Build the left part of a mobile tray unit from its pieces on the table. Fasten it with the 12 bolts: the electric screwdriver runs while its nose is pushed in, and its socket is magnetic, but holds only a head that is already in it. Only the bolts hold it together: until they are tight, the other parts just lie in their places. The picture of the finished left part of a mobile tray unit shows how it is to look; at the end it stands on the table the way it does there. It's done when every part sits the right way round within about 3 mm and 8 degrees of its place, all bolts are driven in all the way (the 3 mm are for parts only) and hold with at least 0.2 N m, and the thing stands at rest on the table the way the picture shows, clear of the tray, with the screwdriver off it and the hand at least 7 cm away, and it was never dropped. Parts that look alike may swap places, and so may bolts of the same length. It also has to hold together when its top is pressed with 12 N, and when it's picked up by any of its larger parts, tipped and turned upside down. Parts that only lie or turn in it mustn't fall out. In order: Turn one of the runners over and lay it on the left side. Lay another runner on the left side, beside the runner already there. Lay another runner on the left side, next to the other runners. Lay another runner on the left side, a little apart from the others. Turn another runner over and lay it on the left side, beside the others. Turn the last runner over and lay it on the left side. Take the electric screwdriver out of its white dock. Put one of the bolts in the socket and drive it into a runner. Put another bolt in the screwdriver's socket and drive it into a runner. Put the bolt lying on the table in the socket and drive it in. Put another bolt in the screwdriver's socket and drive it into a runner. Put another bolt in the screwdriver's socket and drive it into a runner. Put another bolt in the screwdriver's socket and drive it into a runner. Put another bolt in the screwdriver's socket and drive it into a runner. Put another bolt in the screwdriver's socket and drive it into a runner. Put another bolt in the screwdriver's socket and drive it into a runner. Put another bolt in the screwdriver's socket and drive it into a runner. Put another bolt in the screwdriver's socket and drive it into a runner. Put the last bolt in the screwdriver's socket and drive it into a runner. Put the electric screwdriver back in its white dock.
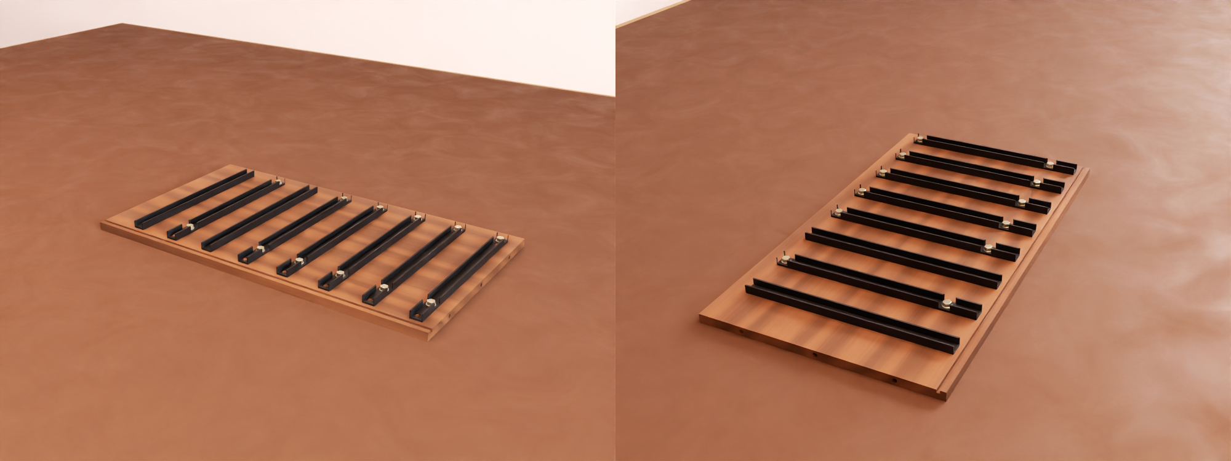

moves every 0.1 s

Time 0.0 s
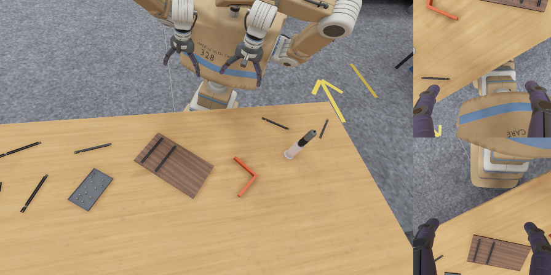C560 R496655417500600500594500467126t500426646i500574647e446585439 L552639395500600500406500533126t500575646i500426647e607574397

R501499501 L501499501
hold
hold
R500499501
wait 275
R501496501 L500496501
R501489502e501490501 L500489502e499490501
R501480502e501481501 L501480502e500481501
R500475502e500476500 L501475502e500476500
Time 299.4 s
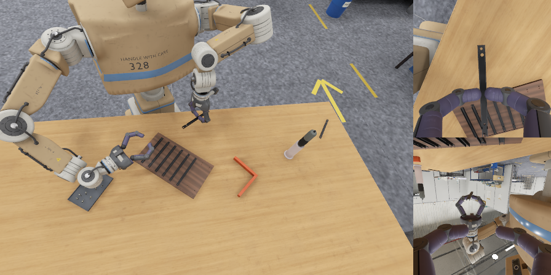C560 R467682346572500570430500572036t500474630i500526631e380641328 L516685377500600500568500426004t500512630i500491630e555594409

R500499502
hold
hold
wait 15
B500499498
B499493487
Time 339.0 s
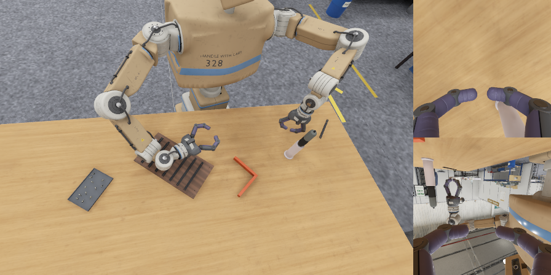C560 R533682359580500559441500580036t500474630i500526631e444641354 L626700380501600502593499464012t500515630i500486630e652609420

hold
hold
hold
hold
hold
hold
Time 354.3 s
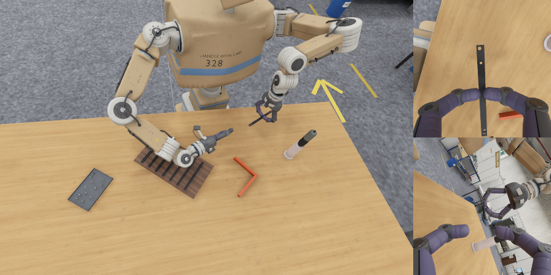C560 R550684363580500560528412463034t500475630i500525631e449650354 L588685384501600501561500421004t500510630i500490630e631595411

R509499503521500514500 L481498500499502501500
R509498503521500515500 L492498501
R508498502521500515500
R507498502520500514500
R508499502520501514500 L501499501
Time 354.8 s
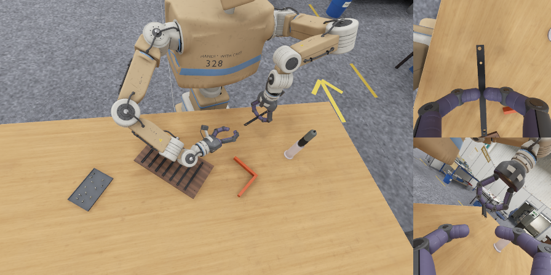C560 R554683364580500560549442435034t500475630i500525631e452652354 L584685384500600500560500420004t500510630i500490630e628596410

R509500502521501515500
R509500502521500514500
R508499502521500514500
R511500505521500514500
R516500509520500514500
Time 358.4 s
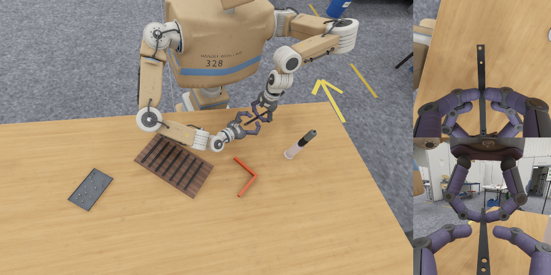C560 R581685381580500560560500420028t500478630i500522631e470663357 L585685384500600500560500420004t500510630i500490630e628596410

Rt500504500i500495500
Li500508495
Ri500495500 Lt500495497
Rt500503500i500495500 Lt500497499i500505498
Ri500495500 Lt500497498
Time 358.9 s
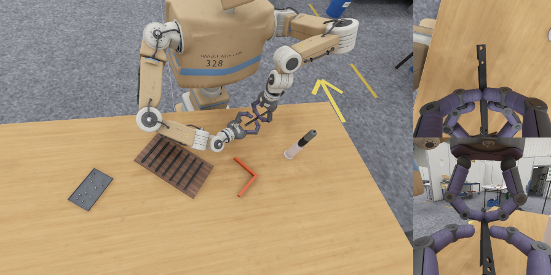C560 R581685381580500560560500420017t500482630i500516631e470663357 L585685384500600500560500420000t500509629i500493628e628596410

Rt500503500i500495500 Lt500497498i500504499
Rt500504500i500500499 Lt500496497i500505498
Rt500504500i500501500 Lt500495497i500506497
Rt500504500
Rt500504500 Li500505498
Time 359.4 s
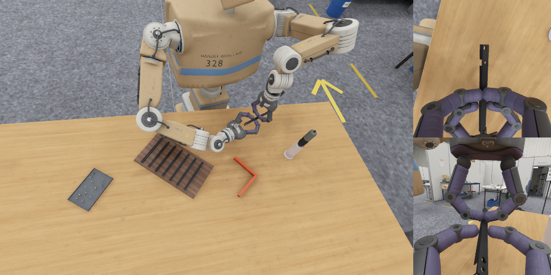C560 R581685381580500560560500420011t500488631i500515631e470663357 L585685384500600500560500420000t500508629i500494628e628596410

Rt500504500
Rt500499499i500499499
Rt500502497i500493496 Li500505497
Rt500505495i500487493
Rt500508495i500485492 L500499501
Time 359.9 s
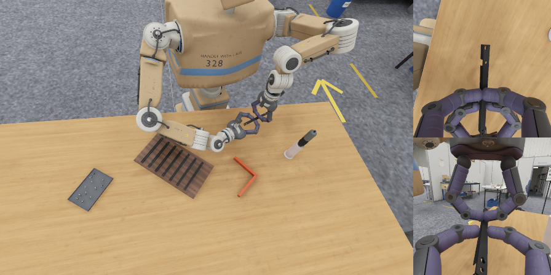C560 R581685381580500560560500420007t500490629i500513630e470663357 L584685384500600500560500420000t500507629i500494629e628595410

hold
Rt500508495 Lt500498499
Rt500507497i500490495 Lt500497499i500505498
Rt500506498i500492496
Ri500491496
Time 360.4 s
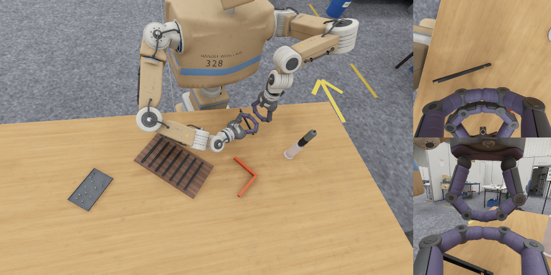C560 R581685381580500560560500420000t500495627i500506627e470663357 L585685384500600500560500420000t500506628i500495629e628596409

Rt500506497i500490495 Li500506497
Rt500506497 Lt500496498
Rt500507496i500489494
Rt500507496
Lt500496498
Rt500507496
hold
Ri500488493
Rt500508496
hold
Rt500508495
Ri500487492
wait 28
R495499498t500505496i500491494
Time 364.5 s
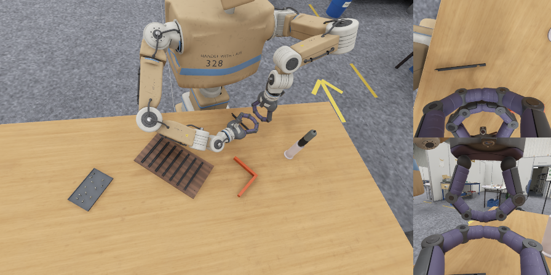C560 R581685381580500560560500420000t500496629i500506629e470663357 L585685384500600500560500420000t500505629i500495629e628596409

R487499492t500493501i500502498
R476499485t500483501i500515501
R467499480t500482503i500519502
R463499478t500485502
R462498477
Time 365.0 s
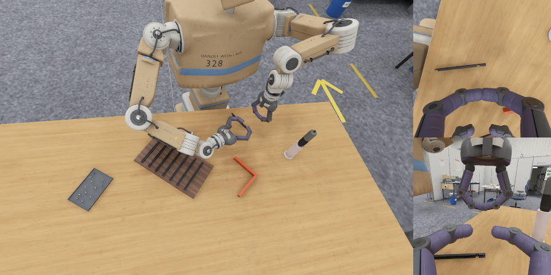C560 R568685372581500559559500419028t500477631i500522630e460660356 L584685384500600500560500420000t500505629i500495629e628596410

R463499477
R463500477
R470500480t500501499
R478499485
R488499492
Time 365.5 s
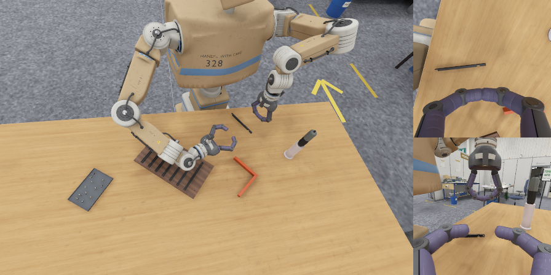C560 R551685360581500559559500419034t500474631i500525631e451656356 L584685384500600500560500420000t500505629i500495629e628596410

hold
hold
hold
hold
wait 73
L500499502500501500500
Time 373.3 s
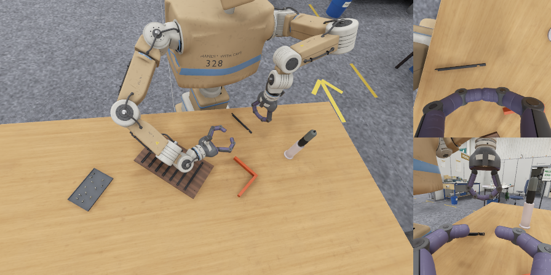C560 R550686359580500560560500420034t500475631i500525631e451655356 L584685384500600500560500420000t500505629i500495629e628596409

L498502503500507500500
L496506504500513500500
L494509505500517500500
L494510506500519500500
L494511506500520500500
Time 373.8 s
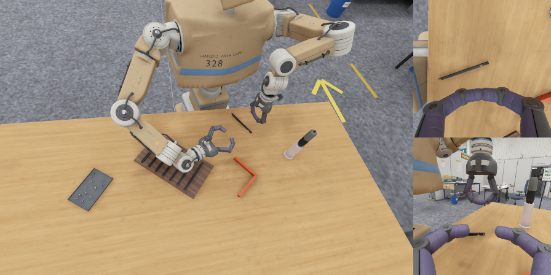C560 R550686359580500560560500420034t500475631i500525631e451655356 L582689385500600501536500407000t500505629i500495629e626597408

L494510506500520500500
L494510506499519500500
L494510507499520501500
L495511506500519501500
L495511505500519500500
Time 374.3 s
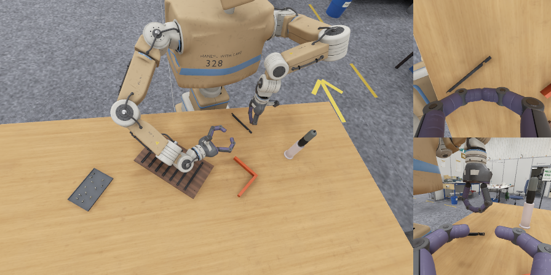C560 R550686359580500560560500420034t500475631i500525631e451655356 L578695388500600500502500400000t500505629i500495629e623600406

L494510504500519500500
L494509505500520500500
L494509506500520500500
L494509506499519500500e492502497
L494510505499519500500
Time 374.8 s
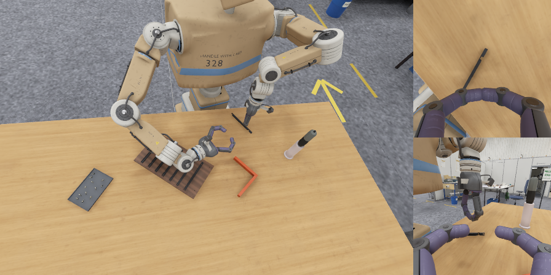C560 R550685359580500560560500420034t500475631i500525631e451655356 L575701389500600500467500406000t500505629i500495629e619602404

L495510505500519500500
L495510505500520501500
L495510505500520501500
L495510505500519500500
L494511505500519500500
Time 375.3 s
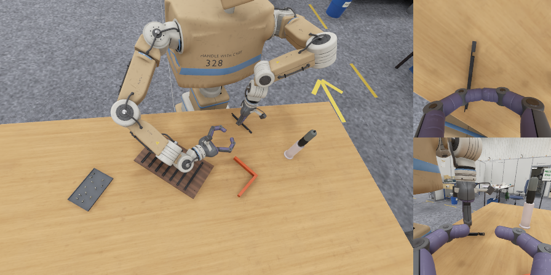C560 R550686359580500560560500420034t500475631i500525631e451655356 L571707391500600501436501423000t500505629i500495629e615605402

L496513504499516500500
L498516504499513500500
L499517503500507500500
L500517502500503500500
L500510501
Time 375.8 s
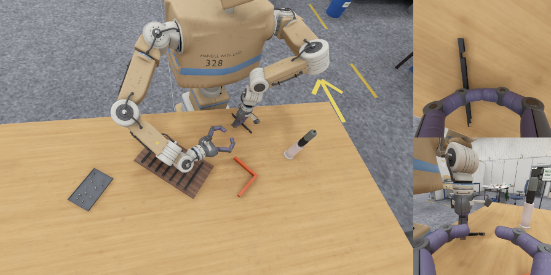C560 R550686359580500560560500420034t500475631i500525631e451655356 L570716392501600501424501435000t500505629i500495629e611611400

L500503501
hold
hold
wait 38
L502500503
L503502505
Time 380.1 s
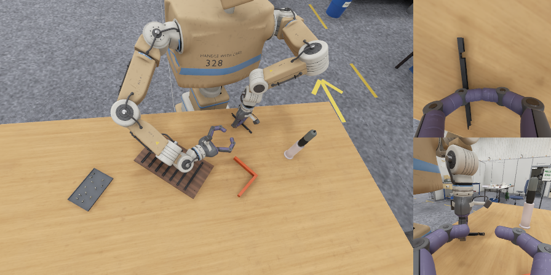C560 R550686359580500560560500420034t500475631i500525631e451655356 L571716392500600500424501434000t500505629i500495629e611612400

L503502506
L504501505
L504500505
L504499505
L505499504
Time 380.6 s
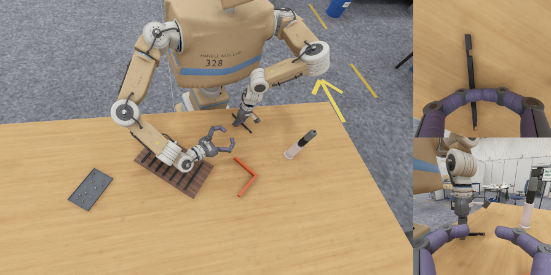C560 R550686359580500560560500420034t500475631i500525631e451655356 L572717395500600500424500434000t500505629i500495629e613613400

L505499504
L505499504
L505499504
L506499505e504497501
L507499506
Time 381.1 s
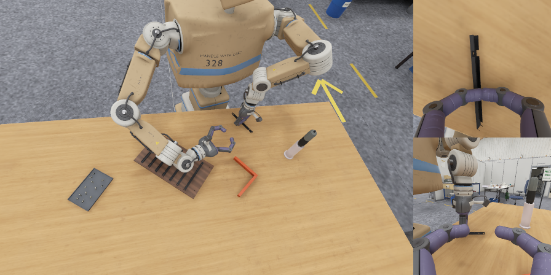C560 R550686359580500560560500420034t500475631i500525631e451655356 L575717396500600500424500435000t500505629i500495629e615612400

L505495505
L502489504
L501485502
L502486501
L501486501
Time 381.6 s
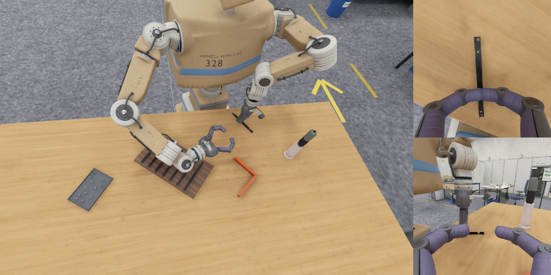C560 R550686359580500560560500420034t500475631i500525631e451655356 L576712397500600500424500435000t500505629i500495629e617608402

L501486501
L500486501
L500487502
L500491502
hold
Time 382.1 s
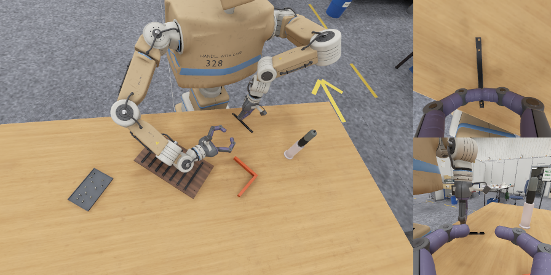C560 R550686359580500560560500420034t500475631i500525631e451655356 L575706397500600500424500434000t500505629i500495629e618603403

hold
hold
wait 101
B499497500
B498486500
B495472500
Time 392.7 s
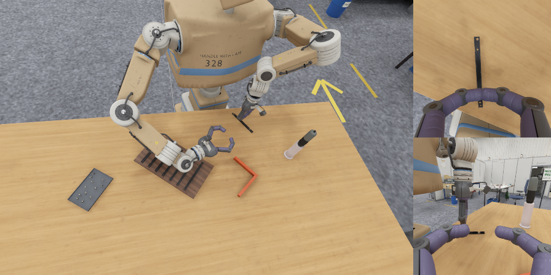C560 R549685359580500560560500420034t500475631i500525631e449655355 L574706397500600500424500434000t500505629i500495629e615603403

B494462501
B494461501
B495467501
B496482500
hold
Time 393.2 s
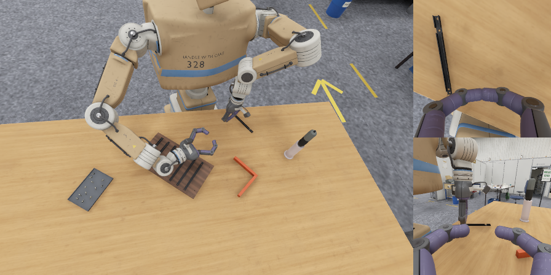C560 R531686355580499560560500420034t500475631i500525631e433655351 L556706393501600500425501434000t500505629i500495629e600603400

hold
hold
hold
R497499501
hold
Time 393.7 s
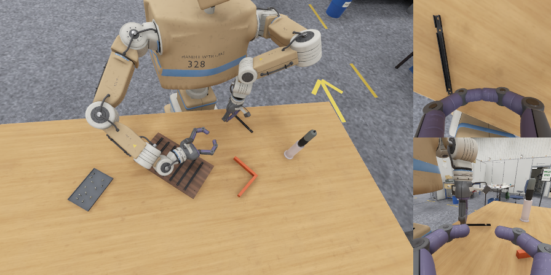C560 R532686355580500560560500420034t500475631i500525631e433655352 L557706393501600500425501434000t500505629i500495629e599603400

hold
L501499502
hold
hold
hold
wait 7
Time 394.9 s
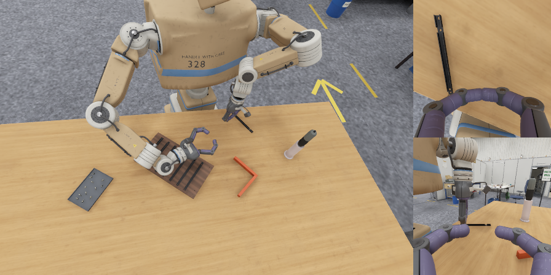C560 R532686356580500560560500420034t500475631i500525631e433655352 L557706394500600500425501434000t500505629i500495629e599603400

L503499501
L512500502t500501499i500501498
L523500502t500508500i500493500
L534501502t500512501i500488501
L540502502i500489502
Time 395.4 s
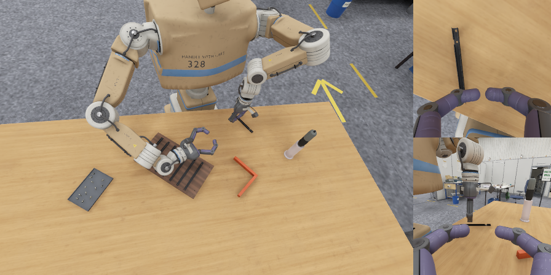C560 R532686356580500560560500420034t500475631i500525631e433655352 L568707394500600500425500434011t500515629i500488630e607603402

L537505503
L529508502
L517511502
L509514502
L503516502
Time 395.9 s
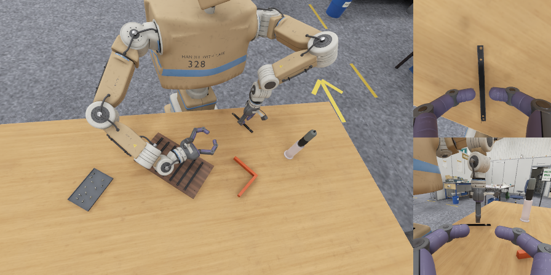C560 R532686356580500560560500420034t500475631i500525631e433655352 L579713395500600500425500434018t500517630i500483630e618607406

L502514501
L501508501
hold
hold
hold
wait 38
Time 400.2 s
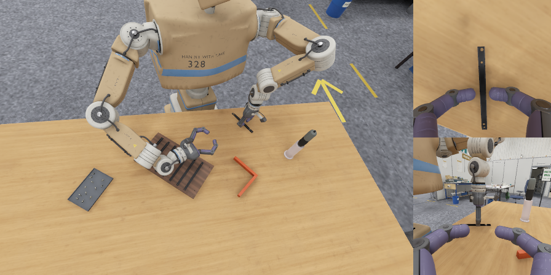C560 R532686356580500560560500420034t500475631i500525631e433655352 L579716395500600500425500434018t500517630i500483630e618610405

L500502501
L500507502
L500506502
hold
hold
Lt500496500i500503500
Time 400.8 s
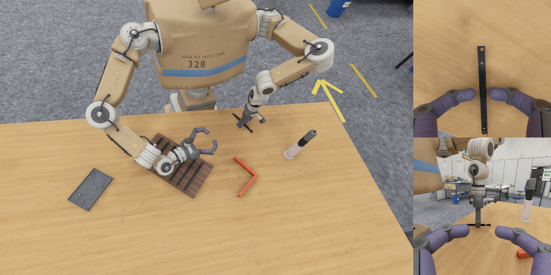C560 R532686356580500560560500420034t500475631i500525631e433655352 L579718396500600500425501434017t500517630i500483630e618612404

Lt500494500i500505500
Li500505500
Lt500496500i500505500
Li500505500
Lt500497500i500505500
Lt500501500i500501500
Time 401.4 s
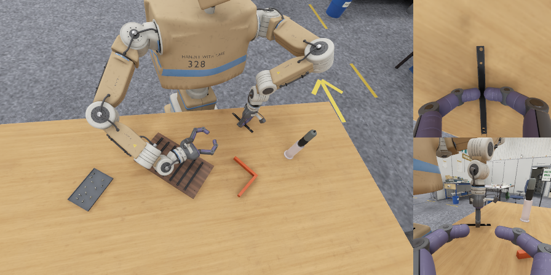C560 R532686356580500560560500420034t500475631i500525631e433655352 L579718396500600500425500434004t500511630i500490631e618612404

Lt500498498i500505497
L500500501
Lt500496498i500506497
Li500507497
Lt500495498i500507496
Lt500495497i500508495
Li500509495
Lt500494496i500510494
Li500511494
Lt500493496i500512493
hold
hold
Lt500492495
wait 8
Li500513492
hold
hold
hold
hold
hold
L500494501e499494501
L499484502
L499472502
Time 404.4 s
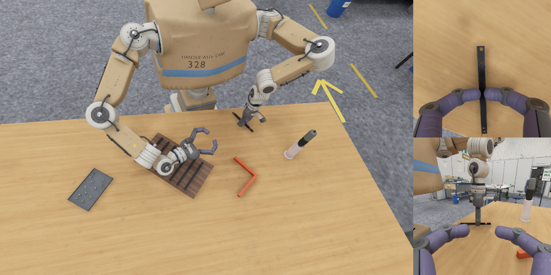C560 R532686356580500560560500420034t500475631i500525631e433656352 L578716396500600500424500434004t500511630i500490631e617610405

L500464502
L502463502
L502468502
L501478502
L501488502
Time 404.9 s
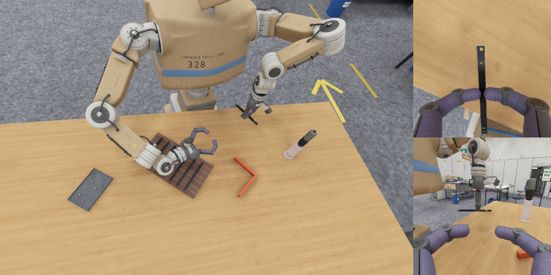C560 R532685356580500560560500420034t500475631i500525631e433655352 L579700396500600500425500434004t500511630i500490631e620597410

L500496501
hold
hold
hold
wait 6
B500498497
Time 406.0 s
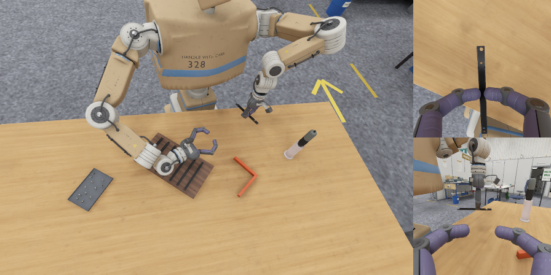C560 R532686356580500560560500420034t500475631i500525631e433655352 L579699396500600500425500434004t500511630i500490631e619597411

B499489486
B497476469
B495466454
B494461448
B494465452
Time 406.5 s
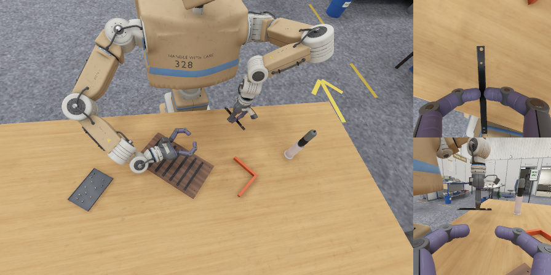C560 R508686351587500550550500413034t500475631i500525631e409655360 L559699386500600500417501444004t500511630i500490631e601597396

B496476467
B499487483
B501486483
B501475468
B501464454
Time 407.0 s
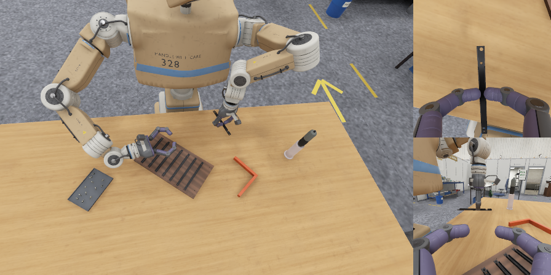C560 R490685350591500541541500409034t500475631i500525631e390655367 L544700379500600500412500452004t500511630i500490631e585597384

B501460448
B501464453
B501476469
hold
hold
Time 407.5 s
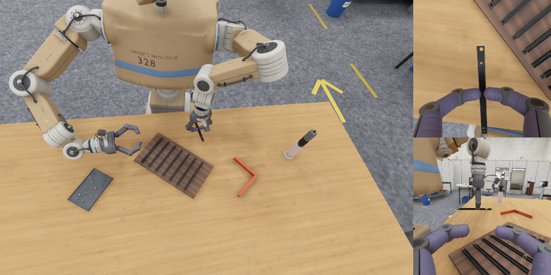C560 R460686349596500528528500404034t500475631i500525631e367655379 L518699370501600500407501465004t500511630i500490631e563597370

hold
hold
hold
hold
Li500512493
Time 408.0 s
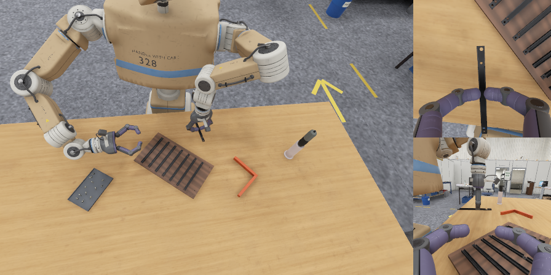C560 R461686349596500528528500404034t500475631i500525631e366655379 L519699370501600500407501464004t500511630i500490631e562597370

hold
hold
hold
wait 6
L501499500
L501499491500504500500
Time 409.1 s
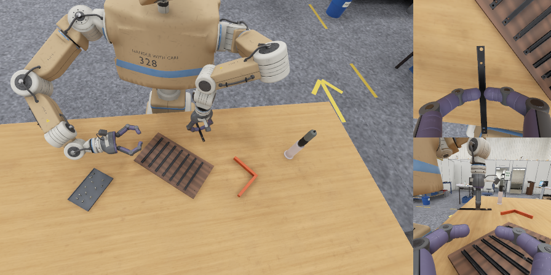C560 R461686349596500528528500404034t500475631i500525631e367655379 L519699370500600500407500464004t500511630i500490631e562597370

L501498480500510500500
L500498467500516500500
L500497456499520500500
L501498451499522500500
L502500448499523501500
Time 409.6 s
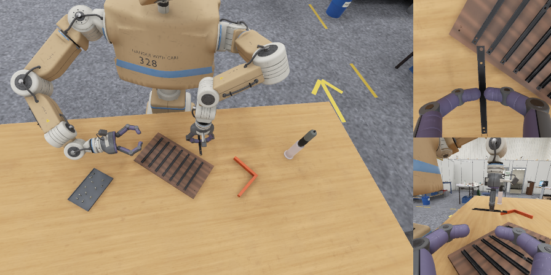C560 R461686349596500528528500404034t500475631i500525631e367655379 L520699352501600500400501492004t500511630i500490631e562598369

L502503450499523501500
L503505451499524500500e482515492
L502508451498524500500e479523490
L501510452499523500500e475530490
L500512458499521500500
